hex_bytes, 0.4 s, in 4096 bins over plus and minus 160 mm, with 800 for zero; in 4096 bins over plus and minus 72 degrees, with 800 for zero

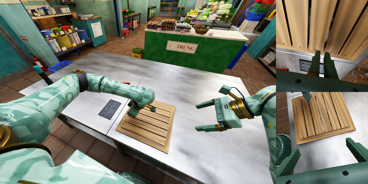R 272 369 208, -54 81 24, 42 1 91, 110. L -43 498 307, -36 92 16, -42 0 -91, 10. Base. Head 23 46. Camera 561, 0 72 70, 100 0 0

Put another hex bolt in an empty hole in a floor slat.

80080080080080080000C4767A79FB820598816E84800800800800800
